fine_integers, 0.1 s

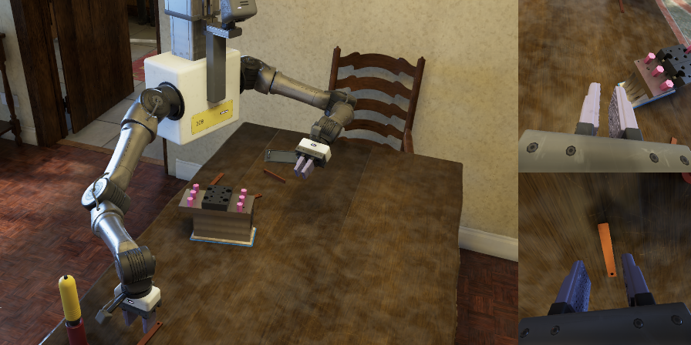R 506 -684 84, 0 0 -100, -96 -26 0, 40. L 515 -53 232, 8 -87 -48, -100 -9 0, 15. Base. Camera 1276 -1222 1046, -53 67 -51, 77 64 4
50618,-68359,8394,24962,-19038,64,4016,51476,-5272,23233,16505,-15082,9764,1461,0,0,0

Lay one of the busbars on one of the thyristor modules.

50556,-68232,7994,24961,-19040,66,3616,51480,-5283,23259,16506,-15080,9764,1461,0,0,0
